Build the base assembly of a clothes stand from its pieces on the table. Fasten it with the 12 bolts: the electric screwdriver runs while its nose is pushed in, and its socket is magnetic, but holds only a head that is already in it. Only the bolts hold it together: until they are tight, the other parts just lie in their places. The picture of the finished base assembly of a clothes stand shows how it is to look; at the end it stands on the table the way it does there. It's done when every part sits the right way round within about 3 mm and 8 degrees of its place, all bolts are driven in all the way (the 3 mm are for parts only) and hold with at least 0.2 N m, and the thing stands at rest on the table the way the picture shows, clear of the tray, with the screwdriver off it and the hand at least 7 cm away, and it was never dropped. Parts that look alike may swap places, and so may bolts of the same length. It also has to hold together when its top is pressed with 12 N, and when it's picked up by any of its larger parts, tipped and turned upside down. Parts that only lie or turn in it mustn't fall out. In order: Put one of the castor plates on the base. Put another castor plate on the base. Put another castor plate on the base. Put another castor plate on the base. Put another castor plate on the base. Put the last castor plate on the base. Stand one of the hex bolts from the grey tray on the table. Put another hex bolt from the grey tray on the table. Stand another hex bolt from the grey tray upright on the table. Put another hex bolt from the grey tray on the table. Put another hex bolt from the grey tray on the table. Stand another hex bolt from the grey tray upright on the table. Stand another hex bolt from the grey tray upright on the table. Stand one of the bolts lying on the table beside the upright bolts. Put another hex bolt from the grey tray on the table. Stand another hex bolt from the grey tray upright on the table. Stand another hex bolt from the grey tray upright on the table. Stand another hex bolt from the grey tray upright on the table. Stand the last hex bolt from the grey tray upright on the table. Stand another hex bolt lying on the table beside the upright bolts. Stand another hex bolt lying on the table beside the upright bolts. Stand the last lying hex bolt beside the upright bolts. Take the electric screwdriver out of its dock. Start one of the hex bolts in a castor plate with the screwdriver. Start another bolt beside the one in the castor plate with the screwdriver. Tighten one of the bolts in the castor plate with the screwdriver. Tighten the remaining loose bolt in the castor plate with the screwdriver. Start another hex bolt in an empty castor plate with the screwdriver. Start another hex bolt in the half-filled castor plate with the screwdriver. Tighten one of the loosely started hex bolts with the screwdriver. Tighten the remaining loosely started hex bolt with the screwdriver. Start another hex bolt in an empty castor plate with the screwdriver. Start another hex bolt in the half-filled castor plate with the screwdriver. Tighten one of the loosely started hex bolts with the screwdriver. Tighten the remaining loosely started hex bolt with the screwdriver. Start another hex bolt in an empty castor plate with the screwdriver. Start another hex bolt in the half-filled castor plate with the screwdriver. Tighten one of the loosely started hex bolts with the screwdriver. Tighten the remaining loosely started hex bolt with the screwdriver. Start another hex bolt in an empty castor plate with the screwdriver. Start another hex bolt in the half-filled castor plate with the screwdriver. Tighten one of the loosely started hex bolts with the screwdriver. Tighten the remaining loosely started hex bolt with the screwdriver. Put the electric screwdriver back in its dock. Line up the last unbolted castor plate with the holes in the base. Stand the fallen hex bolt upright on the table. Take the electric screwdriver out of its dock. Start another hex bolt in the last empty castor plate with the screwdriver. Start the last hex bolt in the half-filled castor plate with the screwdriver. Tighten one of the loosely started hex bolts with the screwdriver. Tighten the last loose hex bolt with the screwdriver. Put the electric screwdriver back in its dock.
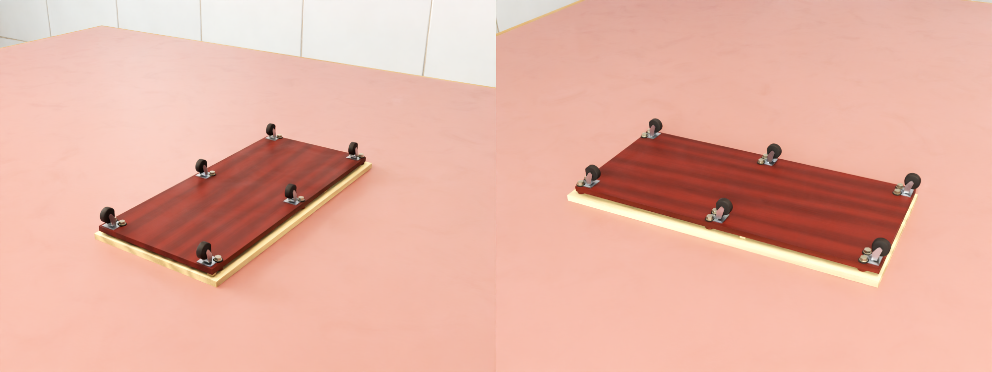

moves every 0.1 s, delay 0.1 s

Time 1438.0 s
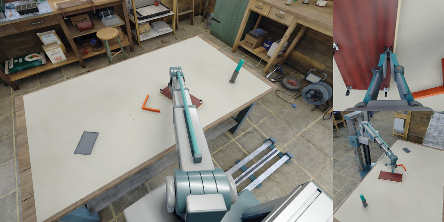C552 R514715447500600500440500420007e515653422

hold
hold
R500499500
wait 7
R501501499500501500500
R503501498500504500500
R504502497501506500500
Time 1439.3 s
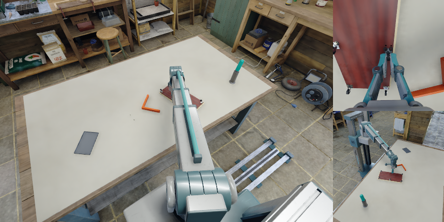C552 R513714447500600500440500420007e515652422

R504501497501506500500
hold
hold
hold
hold
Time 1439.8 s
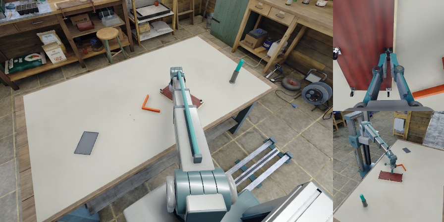C552 R515715446501600501436501424007e516653420

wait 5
R500502500
R500504500
R500506500
R500506500
R500500500
hold
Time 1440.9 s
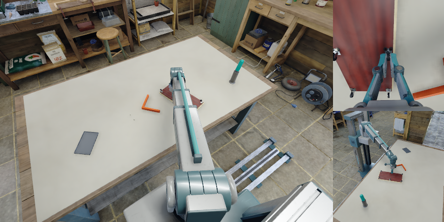C552 R515715446501600501436501424007e516653421

hold
hold
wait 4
R500500500500500500515
R500500500500500500512
hold
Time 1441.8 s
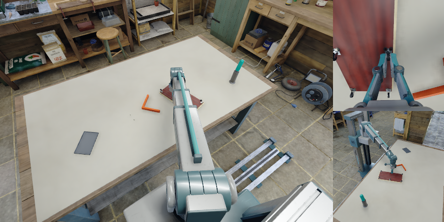C552 R515715446501600501436501424007e516653420

hold
hold
hold
R500499500500500500506
R500497500
R499493500
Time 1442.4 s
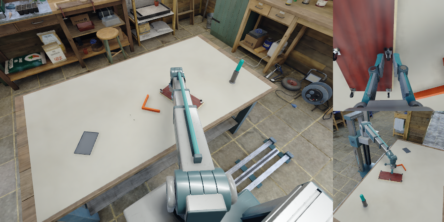C552 R515715446501600501436501424019e516653420

R499488500
R499487500
hold
hold
hold
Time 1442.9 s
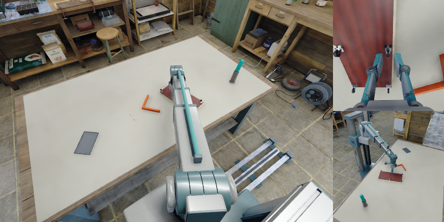C552 R514711446501600501436501424025e516650420

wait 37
R499499500
R496493499500499502500
R492487497501497504500
R482487494502494509500
R471492490503491514500
R459497486505487520500
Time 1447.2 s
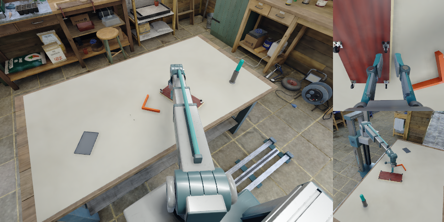C552 R512709445497600502437499422025e516647419

R450500482507485525492
R443501479509484530500
R439502477512485534500
R436503476514487536500
R435502475517490536500
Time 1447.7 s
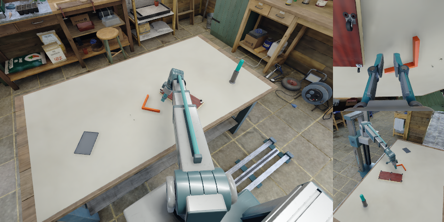C552 R493708438464593507456489411016e515651410

R437501473518495535500
R439501472518499532500
R441501471518505529500
R442502469517509525500
R444503466515512521500
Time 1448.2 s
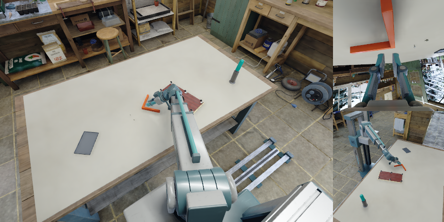C552 R468709428426564521467493406017e512664392

R447505463512514517500
R455508460509515512500
R465510457506515508500
R480512458504513505500
R492513463502511503500
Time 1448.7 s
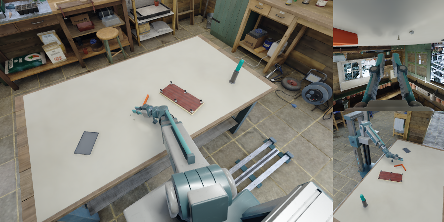C552 R448711414420541544452500412017e499676367

R499516474501508501500
R501518485
R501515494500502500500
hold
R500504500
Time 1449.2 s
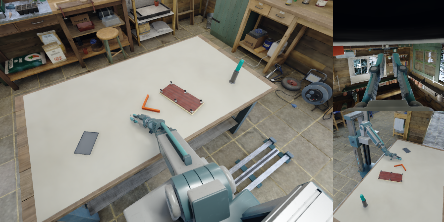C552 R446717404424538553442500418017e496681354

hold
hold
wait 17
R500500500500500500493
R501501500
R501503500
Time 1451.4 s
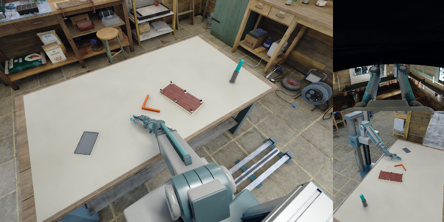C552 R446718404424538553443500418017e496682354

R502504500500499500500
R503505500
R503505500
R503505500500499500500
hold
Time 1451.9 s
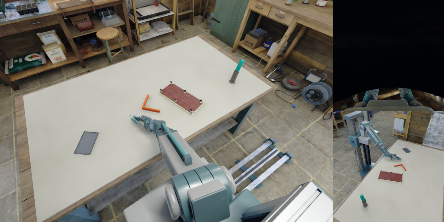C552 R447719404424538553443500418009e497683354

R501503500
R500502500
hold
R500501500
R500502500
hold
